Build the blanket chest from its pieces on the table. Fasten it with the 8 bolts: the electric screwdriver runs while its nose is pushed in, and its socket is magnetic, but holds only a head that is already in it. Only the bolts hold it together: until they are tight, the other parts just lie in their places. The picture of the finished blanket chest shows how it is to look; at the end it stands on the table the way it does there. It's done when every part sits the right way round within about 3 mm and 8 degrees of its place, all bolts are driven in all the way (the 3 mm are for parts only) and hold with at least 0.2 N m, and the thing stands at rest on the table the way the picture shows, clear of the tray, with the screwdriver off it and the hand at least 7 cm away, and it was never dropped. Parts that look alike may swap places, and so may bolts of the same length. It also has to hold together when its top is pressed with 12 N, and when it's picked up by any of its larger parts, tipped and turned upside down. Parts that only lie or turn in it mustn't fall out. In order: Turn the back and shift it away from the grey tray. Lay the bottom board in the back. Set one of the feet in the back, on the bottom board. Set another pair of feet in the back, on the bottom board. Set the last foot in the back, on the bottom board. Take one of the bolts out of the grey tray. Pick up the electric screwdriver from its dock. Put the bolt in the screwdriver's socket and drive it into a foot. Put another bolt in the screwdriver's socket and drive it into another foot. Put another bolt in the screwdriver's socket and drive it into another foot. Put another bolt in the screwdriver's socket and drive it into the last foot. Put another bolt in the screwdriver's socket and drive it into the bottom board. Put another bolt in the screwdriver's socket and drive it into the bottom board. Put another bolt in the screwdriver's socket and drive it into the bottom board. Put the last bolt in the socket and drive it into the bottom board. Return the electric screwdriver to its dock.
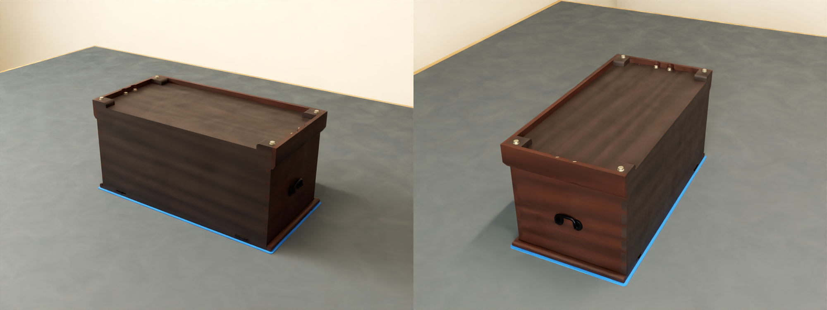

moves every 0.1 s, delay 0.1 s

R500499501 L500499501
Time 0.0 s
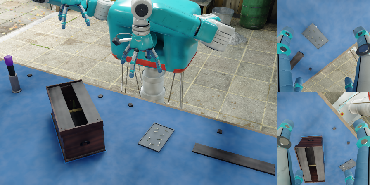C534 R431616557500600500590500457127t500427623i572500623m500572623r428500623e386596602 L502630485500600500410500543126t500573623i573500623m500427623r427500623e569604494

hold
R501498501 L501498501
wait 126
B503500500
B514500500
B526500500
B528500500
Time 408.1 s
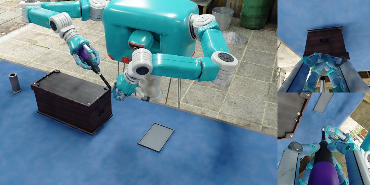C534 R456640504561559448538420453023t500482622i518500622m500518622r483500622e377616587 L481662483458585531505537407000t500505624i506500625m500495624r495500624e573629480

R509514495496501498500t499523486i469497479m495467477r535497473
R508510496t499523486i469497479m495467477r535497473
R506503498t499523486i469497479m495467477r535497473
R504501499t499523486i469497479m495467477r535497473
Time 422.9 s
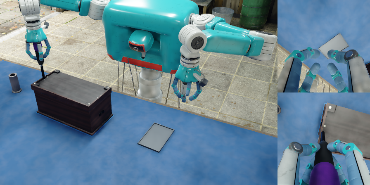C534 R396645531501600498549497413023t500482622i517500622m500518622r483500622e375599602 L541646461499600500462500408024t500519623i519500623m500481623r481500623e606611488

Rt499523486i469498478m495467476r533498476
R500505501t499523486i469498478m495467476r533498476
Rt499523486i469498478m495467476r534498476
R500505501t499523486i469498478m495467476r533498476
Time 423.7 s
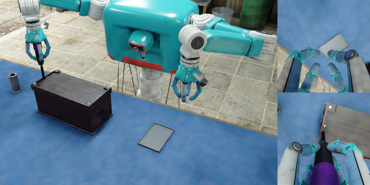C534 R396646531501600498549497413023t500482622i517500622m500518622r483500622e375600602 L541646461499600500462500408024t500519623i519500623m500481623r481500623e606611488

R500505502t499523486i469498478m495467476r533498476
Rt499523486i469498478m495467476r533498476
Rt499523486i469498478m495467476r533498476
Rt499523486i469498478m495467476r533498476
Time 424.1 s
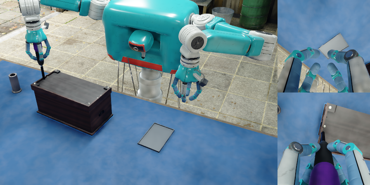C534 R396646532501600498549497413023t500482622i517500622m500518622r483500622e375600602 L541646461499600500462500408024t500519623i519500623m500481623r481500623e606611488

Rt499523486i469498478m495467476r533498476
Rt499523486i469498478m495467476r533498476
Rt499523486i469498478m495467476r533498476
Rt499523486i469498478m495467476r533498476
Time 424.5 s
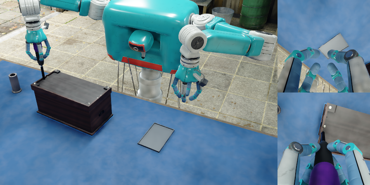C534 R396646532501600498549497413023t500482622i517500622m500518622r483500622e375600602 L541646461499600500462500408024t500519623i519500623m500481623r481500623e606611488

Rt499523486i469498478m495467476r533498476
Rt499523486i469498478m495467476r533498476
Rt499523486i469498479m495467476r533498477
R499504501t499523486i469498478m495467476r533498477
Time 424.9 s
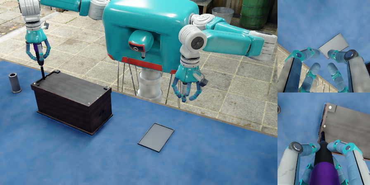C534 R396646531501600498549497413023t500482622i518500622m500518622r483500622e375600602 L541646461499600500462500408024t500519623i519500623m500481623r481500623e606611488

Rt499523486i469498478m495467476r533498477
Rt499523486i469498479m495467476r533498477
Rt499523486i469498479m495467476r533498477
Rt499523486i469498479m495467476r533498477
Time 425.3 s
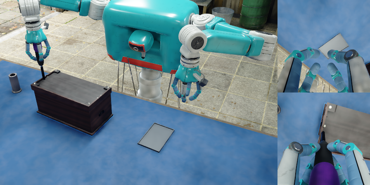C534 R396646531501600498549497413023t500482622i518500622m500518622r483500622e375600602 L541646461499600500462500408024t500519623i519500623m500481623r481500623e606611488

Rt499523486i469498479m495467476r533498477
Rt499523486i469498479m495467476r533498477
Rt499523486i469498479m495467476r533498477
Rt499523486i469498479m495467476r533498477
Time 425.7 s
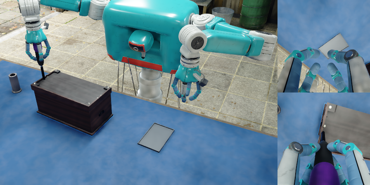C534 R396646531501600498549497413023t500482622i518500622m500518622r483500622e375600602 L541646461499600500462500408024t500519623i519500623m500481623r481500623e606611488

Rt499523486i469498479m495467476r533498477
R500502501t499523486i469498479m495467476r533498477
R500498502t499523486i469498479m495467476r533498477
R499493502t499523485i469498478m495467475r533498476
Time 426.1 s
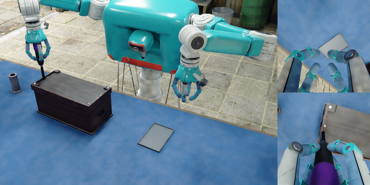C534 R396646531501600498549497413023t500482622i518500622m500518622r483500622e375600602 L541646461499600500462500408024t500519623i519500623m500481623r481500623e606611488

R497487503500502500500t499523486i469498479m495467476r534498476
R491479507500505500500t499524485i469498478m495467476r535498474
R483475512500507500500t499524485i469498478m495467476r535498474
R473479518500511500500t499524485i469498478m495467476r535498474
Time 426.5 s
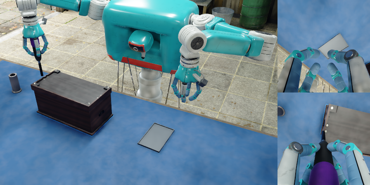C534 R393640533501600498544498410023t500482622i518500622m500518622r483500622e375598603 L541646461499600500462500408024t500519623i519500623m500481623r481500623e606611488

R464486523500515500500t499523485i469498478m495467475r534498474
R458492526500517500500t499523485i469498478m495467475r534498474
R456498528501518500500t499524485i469498478m495467475r534498474e498499529
R456503528501518500500t499524485i469498479m495467476r535498475
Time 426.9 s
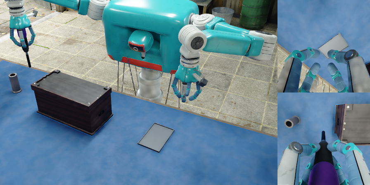C534 R376635543501600498523498403023t500482622i518500622m500518622r483500622e374597614 L541646461499600500462500408024t500519623i519500623m500481623r481500623e606611488

R456507527500518500500t499524485i469498479m495467476r535498475
R457512526500518500500t499524485i469498478m495467476r535498474
R460515525500517501500t499524485i469498479m495466476r535498474
R468519522500514501500t499524485i469498479m495466476r535498474
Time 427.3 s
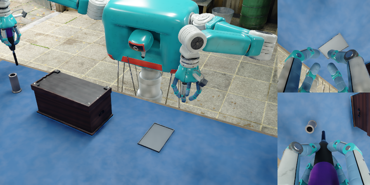C534 R357641555501600498495498400023t500482622i518500622m500518622r483500622e374599624 L541646461499600500462500408024t500519623i519500623m500481623r481500623e606611488

R477521517500510500500t499524485i469498479m495466476r535498474
R485520510500506500500t499524485i469498478m495466475r535498474
R492517506500503500500t499524485i469498478m495466475r535498474
R498511503t499524485i469498478m495466475r535498474
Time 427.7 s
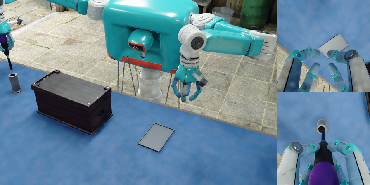C534 R347651561501600498482499402023t500482622i518500622m500518622r483500622e374601630 L541646461499600500462500408024t500519623i519500623m500481623r481500623e606611488

R500506502500501501500t499524485i469498478m495466475r535498474
R501501501t499524485i469498478m495466475r535498474
R501499501500500500500t499524485i469498478m495466475r535498474
Rt499524485i469498479m495466476r535498474
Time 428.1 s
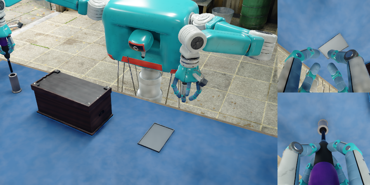C534 R347654562500600498481498402023t500482622i518500622m500518622r483500622e373602630 L541646461499600500462500408024t500519623i519500623m500481623r481500623e606611488

Rt499524485i469498479m495466476r535498474
R501497500t499524485i469498478m495466475r535498474
Rt499524485i469498478m495466475r535498474
Rt499524485i469498478m495466475r535498474
Rt499524485i469498478m495466475r535498474
Rt499524485i469498478m495466475r535498474
Rt499524485i469498478m495466475r535498474
Rt499524485i469498479m495466475r535498474
Rt499524485i469498479m495466475r535498474
Rt499524485i469498479m495466475r535498474
Rt499524485i469498479m495466475r535498474
Rt499524485i469498479m495466475r535498474
Rt499524485i469498479m495466475r535498474
Rt499524485i469498479m495466475r535498474
R500499501t499524485i469498479m495466475r535498474
R500502502t499524485i469498479m495466475r535498474
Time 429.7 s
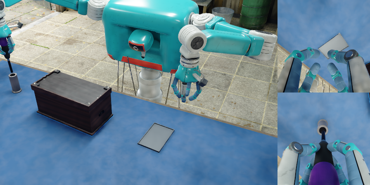C534 R347654561500600498481498402023t500482622i518500622m500518622r483500622e373602630 L541646461499600500462500408024t500519623i519500623m500481623r481500623e606611488

R500508502t499524485i469498479m495466475r535498474
R500513501t499524485i469498479m495466475r535498474
R500518501t499524485i469498479m495466475r535498474
R500522501t499524485i469498479m495466475r535498474
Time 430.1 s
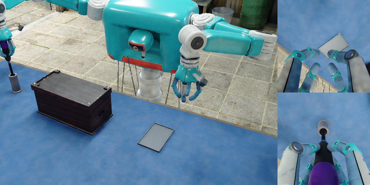C534 R347658562500600498481499402023t500482622i518500622m500518622r483500622e373603630 L541646461499600500462500408024t500519623i519500623m500481623r481500623e606611488

R501524501t499524485i469498479m495466475r535498474
R501525500t499524485i469498479m495466475r535498474
R501524500t499523485i469498479m495466475r535498474
R500521501t499523485i469498479m495466475r535498474e499503496
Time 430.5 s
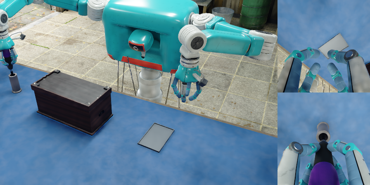C534 R347670562500600498481499402023t500482622i518500622m500518622r483500622e372606630 L541646461499600500462500408024t500519623i519500623m500481623r481500623e606611488

R500516501t499523485i469498479m495466475r535498474
R501510501t499524485i469498479m495466475r535498474
R501505502t499523485i469498479m495466475r535498474
R500501501t499523485i469498479m495466475r535498474
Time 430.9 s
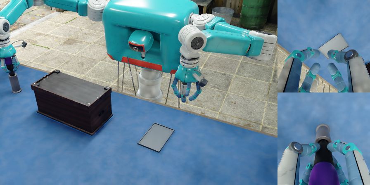C534 R347678562500600499481499402023t500482622i518500622m500518622r483500622e372607628 L541646461499600500462500408024t500519623i519500623m500481623r481500623e606611488

Rt499523485i469498479m495466475r535498474
Rt499523485i469498479m495466475r535498473
Rt499523485i469498479m495466475r535498473
Rt499523485i469498479m495466475r535498473
Rt499523485i469498479m495466475r535498473
R500498501t499523485i469498479m495466475r535498473
Rt499523485i469498479m495466475r535498473
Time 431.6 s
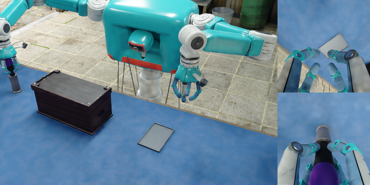C534 R347679562500600498481499402023t500482622i518500622m500518622r483500622e372608628 L541646461499600500462500408024t500519623i519500623m500481623r481500623e606611488

Rt499523485i469498479m495466475r535498473
Rt499523485i469498479m495466475r535498473
Rt499523485i469498479m495466475r535499473
Rt499523485i469498479m495466475r535499473
Rt499523485i469498479m495466475r535499473
Rt499523485i469498479m495466475r535499473
Rt499523485i469498479m495466475r535499473
Rt499517490i477499486m498474484r527499483
Rt500505498i493500497m499492497r509500497
Rt500499500i501500500m500501500r499500500
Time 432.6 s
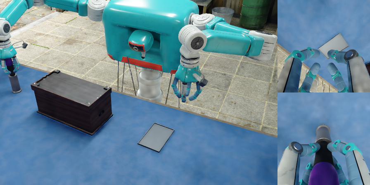C534 R347679562500600498481498402023t500482622i518500622m500518623r482500622e372608628 L541646461499600500462500408024t500519623i519500623m500481623r481500623e606611488

Rt500498500i502500500m500502500r498500500
Rt500497500i503500500m500503500r497500500
Rt500496500i504500500m500504500r496500500
Rt500486501i515500500m500514500r486500500
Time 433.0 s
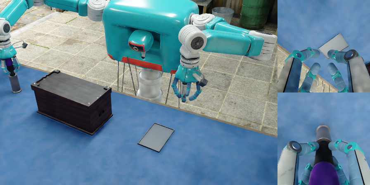C534 R347679562500600498481498402029t500479622i521500623m500521623r479500623e372608628 L541646461499600500462500408024t500519623i519500623m500481623r481500623e606611488

Rt500480501i521500500m500520500r480500500
Ri518500500r482500500
Ri511500500
hold
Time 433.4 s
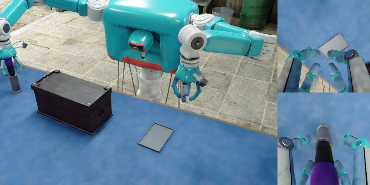C534 R347679562500600498481498402065t500460623i539500623m500539623r462500623e372608628 L541646461499600500462500408024t500519623i519500623m500481623r481500623e606611488

hold
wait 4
R500496500
R500492501
R501487501
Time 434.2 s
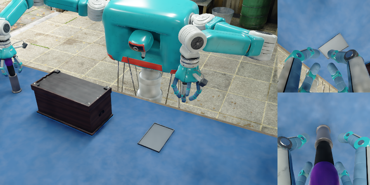C534 R347679562500600498481499402070t500458623i541500623m500542623r459500623e372607628 L541646461499600500462500408024t500519623i519500623m500481623r481500623e606611488

R501476501
R501466501
R501460500
R501457500
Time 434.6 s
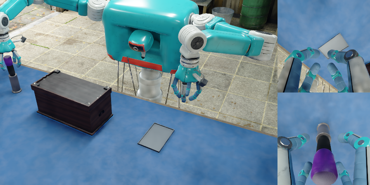C534 R347670562500600498481498402070t500458623i541500623m500542623r459500623e373605630 L541646461499600500462500408024t500519623i519500623m500481623r481500623e606611488

R500458500
R500463501
R500472501
R501481500
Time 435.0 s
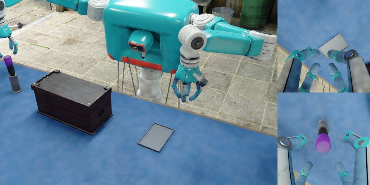C534 R347651562500600498481498402070t500458623i541500623m500542623r459500623e374601630 L541646461499600500462500408024t500519623i519500623m500481623r481500623e606611488

R501491500
hold
hold
hold
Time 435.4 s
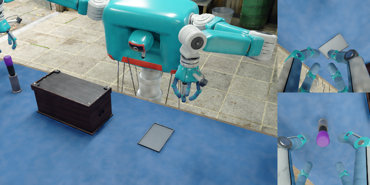C534 R347648562500600498481498402070t500458623i541500623m500542623r459500623e374601630 L541646461499600500462500408024t500519623i519500623m500481623r481500623e606611488

hold
hold
hold
hold
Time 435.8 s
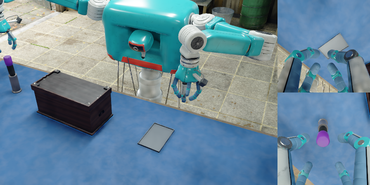C534 R347648562500600498481498402070t500458623i541500623m500542623r459500623e374601630 L541646461499600500462500408024t500519623i519500623m500481623r481500623e606611488

hold
hold
hold
hold
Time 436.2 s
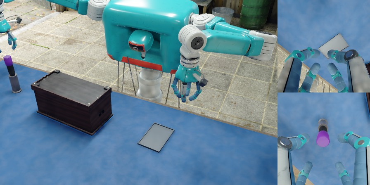C534 R347648562500600498481498402070t500458623i541500623m500542623r459500623e374601630 L541646461499600500462500408024t500519623i519500623m500481623r481500623e606611488

done
